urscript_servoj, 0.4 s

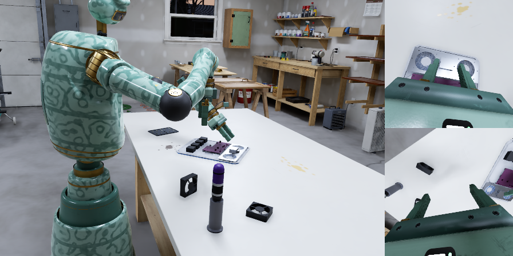R joints 70 56 -49 122 145 -147 131, 412 -276 251, -1 0 -100, 22 98 0, 96. L joints 69 13 -79 68 60 -46 -148, 646 -23 82, 53 -46 -71, -65 -76 0, 46. Torso joints 309. Base. Camera 14 -1371 557, 30 91 -28, 95 -30 4
servoj([1.2235, 0.9849, -0.8571, 2.1236, 2.5305, -2.5665, 2.2844]) # right
rq_move(32) # right
servoj([1.2010, 0.2318, -1.3739, 1.1820, 1.0441, -0.7998, -2.5860]) # left
rq_move(148) # left
set_torso([0.309])
set_base([0.000, 0.000, 0.0000])

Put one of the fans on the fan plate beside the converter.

servoj([1.2244, 0.9849, -0.8580, 2.1244, 2.5309, -2.5666, 2.2856]) # right
servoj([1.2098, 0.3004, -1.3716, 1.3013, 1.0715, -0.8939, -2.5090]) # left
